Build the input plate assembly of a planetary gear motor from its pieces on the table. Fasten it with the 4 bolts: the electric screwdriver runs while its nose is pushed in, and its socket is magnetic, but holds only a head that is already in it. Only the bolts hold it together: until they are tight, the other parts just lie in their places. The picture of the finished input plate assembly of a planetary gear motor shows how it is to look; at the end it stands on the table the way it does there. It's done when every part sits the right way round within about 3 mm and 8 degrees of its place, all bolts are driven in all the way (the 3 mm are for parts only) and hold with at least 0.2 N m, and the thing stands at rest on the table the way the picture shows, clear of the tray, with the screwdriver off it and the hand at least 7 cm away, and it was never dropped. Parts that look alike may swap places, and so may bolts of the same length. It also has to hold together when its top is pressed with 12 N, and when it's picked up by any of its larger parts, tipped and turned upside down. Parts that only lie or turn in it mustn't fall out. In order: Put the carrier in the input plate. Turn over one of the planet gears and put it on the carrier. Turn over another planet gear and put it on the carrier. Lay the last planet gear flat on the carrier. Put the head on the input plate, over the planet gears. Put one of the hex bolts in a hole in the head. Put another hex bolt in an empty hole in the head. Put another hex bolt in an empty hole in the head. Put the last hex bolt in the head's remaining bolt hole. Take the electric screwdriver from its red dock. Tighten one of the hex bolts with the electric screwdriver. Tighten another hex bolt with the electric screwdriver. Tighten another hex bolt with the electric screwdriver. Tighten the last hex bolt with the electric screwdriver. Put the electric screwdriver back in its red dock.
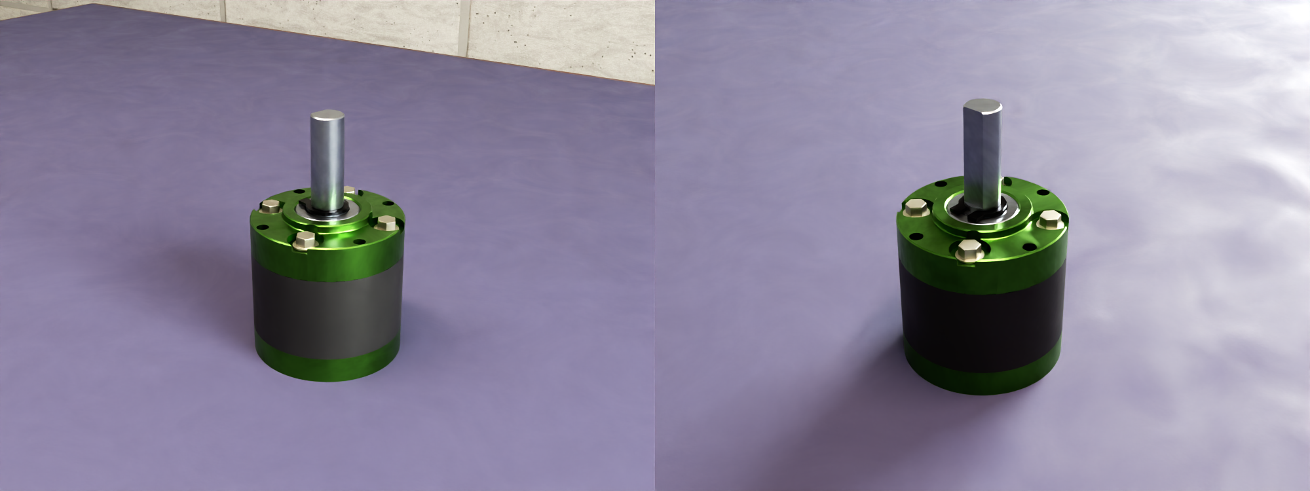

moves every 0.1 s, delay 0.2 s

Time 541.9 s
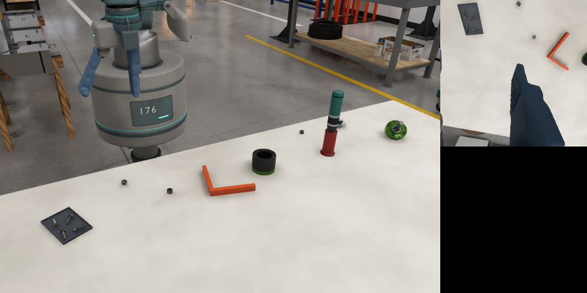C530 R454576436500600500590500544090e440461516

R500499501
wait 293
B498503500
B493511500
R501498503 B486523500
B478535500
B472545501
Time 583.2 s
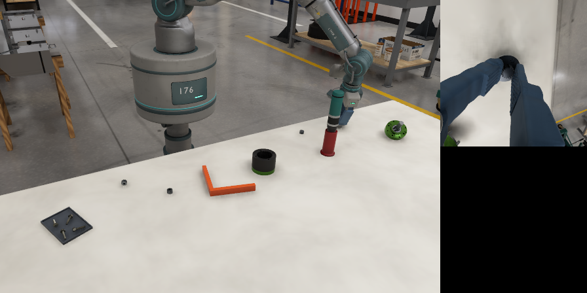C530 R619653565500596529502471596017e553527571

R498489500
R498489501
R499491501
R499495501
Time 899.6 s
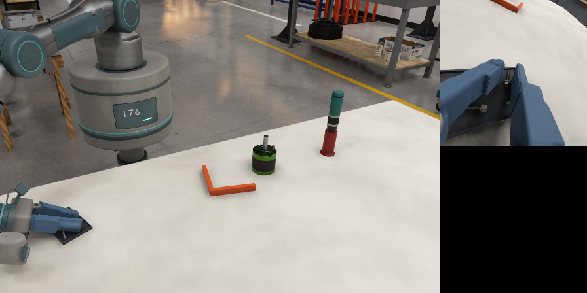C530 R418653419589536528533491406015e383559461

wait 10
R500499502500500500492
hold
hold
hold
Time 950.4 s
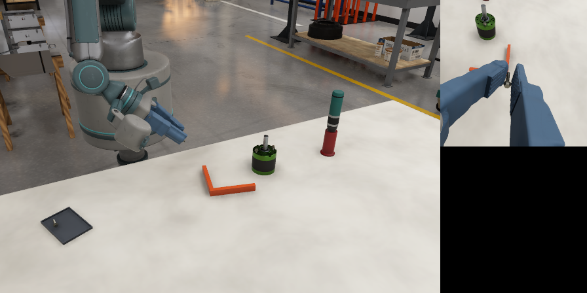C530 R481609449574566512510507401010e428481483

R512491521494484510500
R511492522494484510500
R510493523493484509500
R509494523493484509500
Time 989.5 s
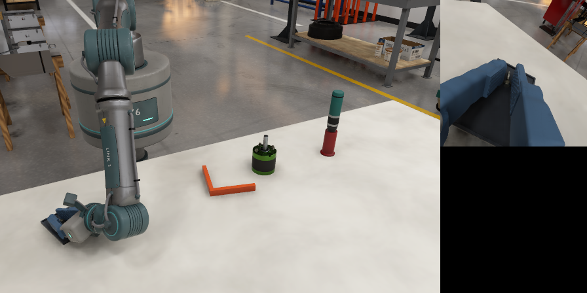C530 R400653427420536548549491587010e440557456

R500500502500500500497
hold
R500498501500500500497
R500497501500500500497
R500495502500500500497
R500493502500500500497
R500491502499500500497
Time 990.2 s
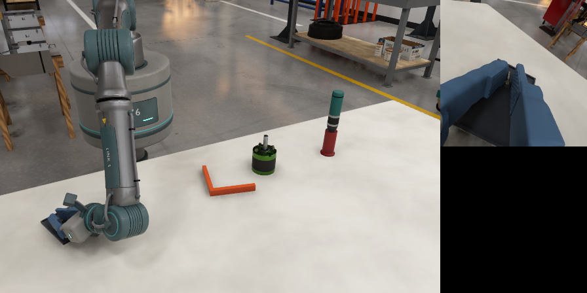C530 R400653427420536548549491587010e440557456

R501490501
hold
hold
hold
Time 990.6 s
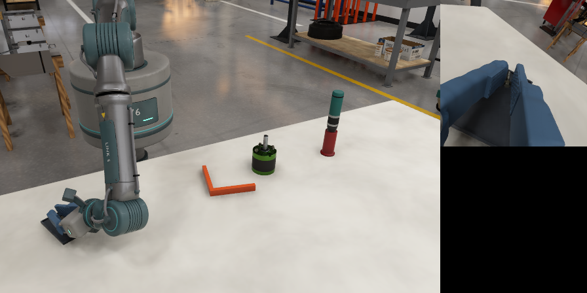C530 R400650427420536548549492587010e440553456

R500498502
hold
hold
hold
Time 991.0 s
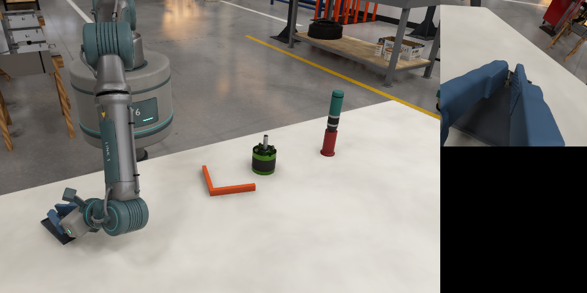C530 R400650427420536548549492587010e440553456

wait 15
R503496502501500499500
R509491505501499498500
R519489509502496496497
R530489512503493494497
R534492514505491493500
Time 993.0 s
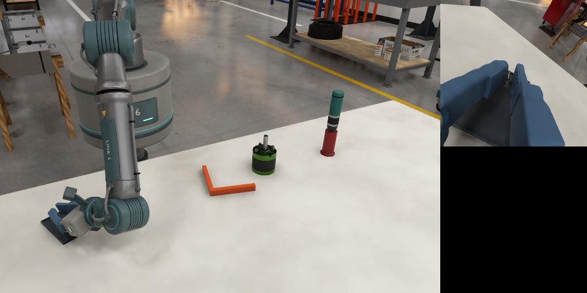C530 R402649428420536548548490587010e441551456

R530494512505492492500
R525495511504493493500
R523495509503493493500
R527494511504492492500
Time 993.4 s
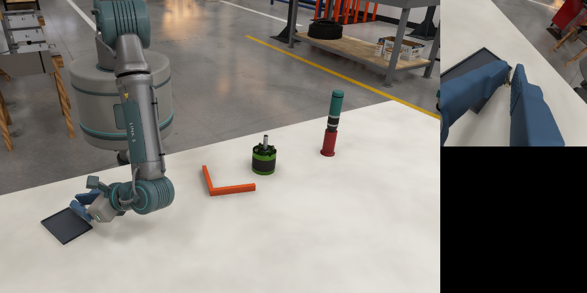C530 R414646432419541541536481591010e450541459

R535494514506489490500
R540493516507487488497
R540495517508486487500
R537495515508487487500
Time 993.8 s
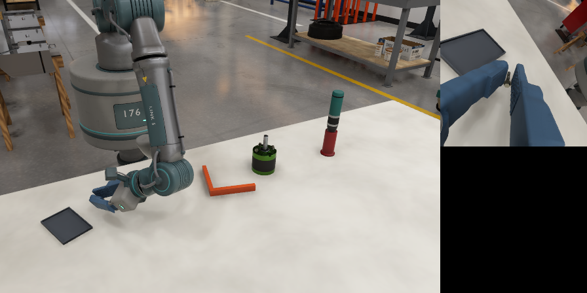C530 R425644436419549533522472594010e458533463

R535496514508487487500
R535496513507486487500
R535497514507486487500
R535496513507486487500
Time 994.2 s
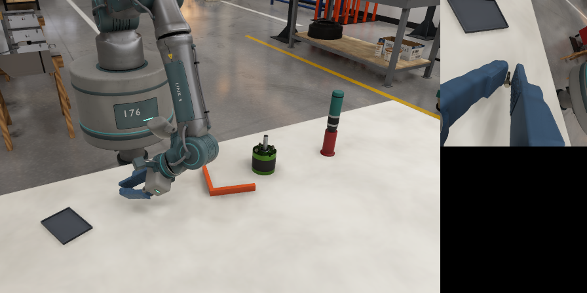C530 R441642442423560523497461592010e467522470

R534496512508487488500
R534496512508487488500
R533496513508487487500
R533495513507486487500
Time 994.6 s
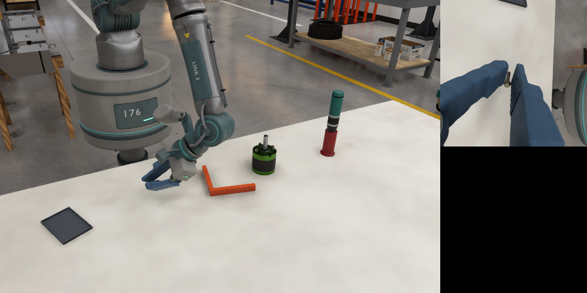C530 R456641447431571514471455584010e473513478

R533495513507486487500
R533495512508486487500
R533496512508487487500
R533497513508487487500
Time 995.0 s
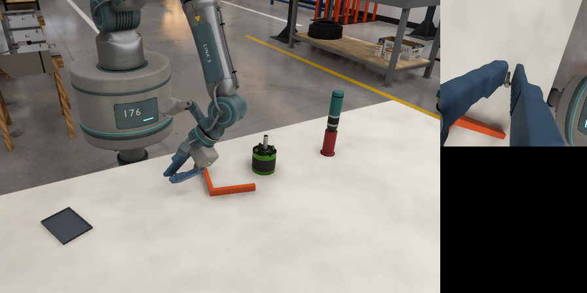C530 R470640451442581509447454571010e477506484

R534497514508487488500
R535496515507486487500
R535495515507486487497
R535494515508486487500
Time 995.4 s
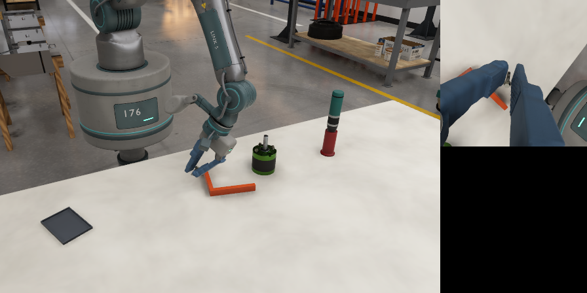C530 R485639456456589508427458554010e479501490

R536495515508486487497
R538494516508486487500
R539493517508487487500
R536493516507488488497
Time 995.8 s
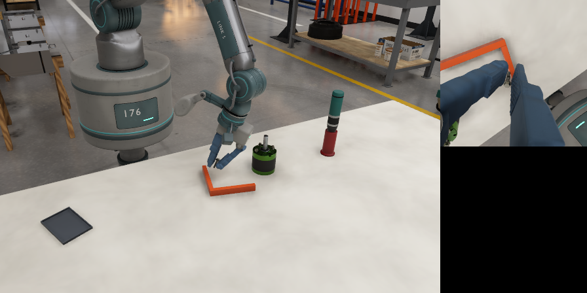C530 R500637462470595510411469533010e481498494

R529495513506490490500
R523496511505492492500
R522497509504493493497
R527496511504492492500
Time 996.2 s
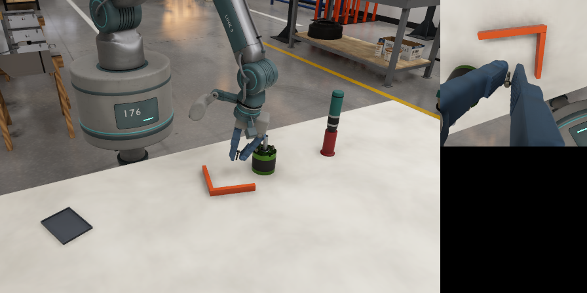C530 R515635468483598514403481515010e483496498

R534494515505491491500
R536494516506490491500
R533496515505491492500
R526501511504494494500
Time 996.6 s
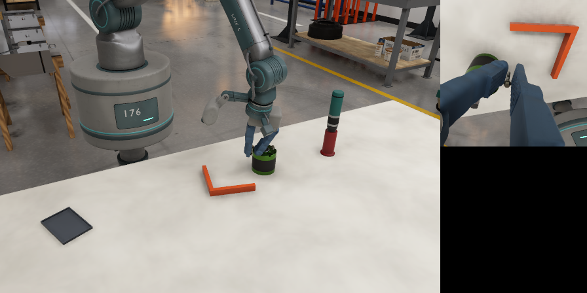C530 R526634472492598519400491502010e485497500

R516505508
R508505504
R503502502500500499500
hold
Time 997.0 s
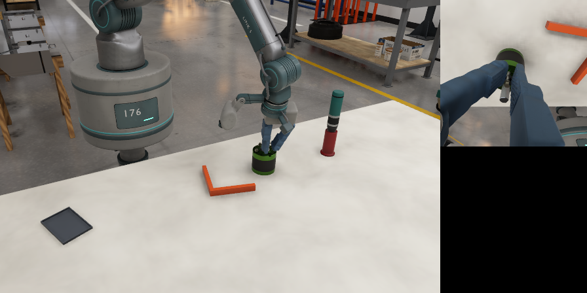C530 R538634476497597524400499493010e489501501

hold
hold
hold
hold
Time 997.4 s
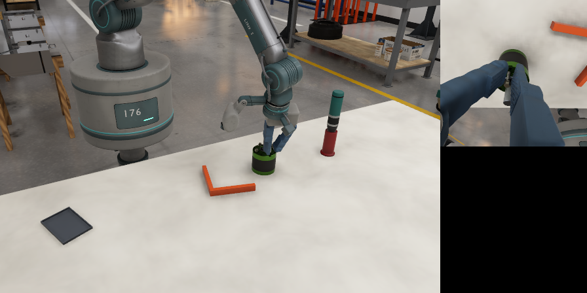C530 R539635477498597524400500493010e490502501

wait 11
R498501501500498500500
R498504502500497500500
R498506502500497500500
R498505501
R498502500
hold
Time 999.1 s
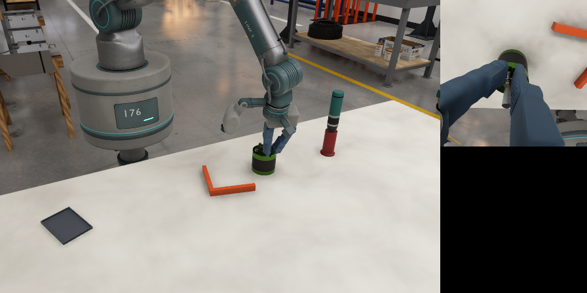C530 R539637477497597524401500489010e491503501

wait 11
R499499501
R499500501
hold
R499500501
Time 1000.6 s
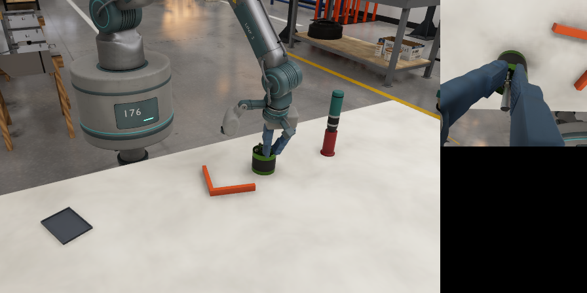C530 R539638477497597524401500489010e491504501

R499500501
hold
R498500500
hold
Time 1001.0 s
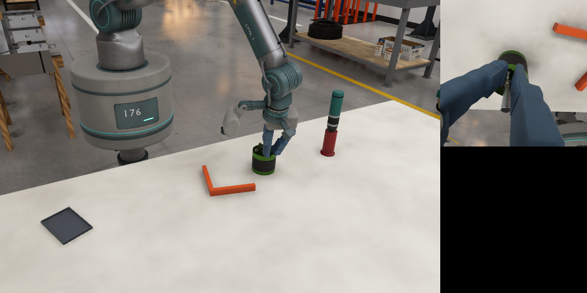C530 R539639477497597524401500489010e491504501

R498500501
R499500501
R499500501
R499500501
